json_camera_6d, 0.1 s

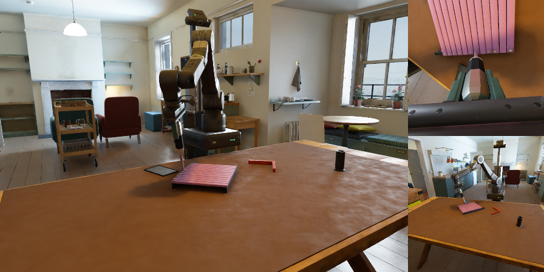R -107 -9 1148, 9 89 45, -28 45 -85, 33. Base. Camera 415, -1 -98 -19
{"arm": {"position": [-0.107, -0.009, 1.148], "rotation": [0.957, 0.051, -0.286, -0.277, 0.454, -0.847], "gripper": 0.033}, "base": [0.000, 0.000, 0.000]}

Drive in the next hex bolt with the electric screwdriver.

{"arm": {"position": [-0.102, -0.017, 1.146], "rotation": [0.957, 0.050, -0.286, -0.283, 0.383, -0.879], "gripper": 0.000}, "base": [0.000, 0.000, 0.000]}
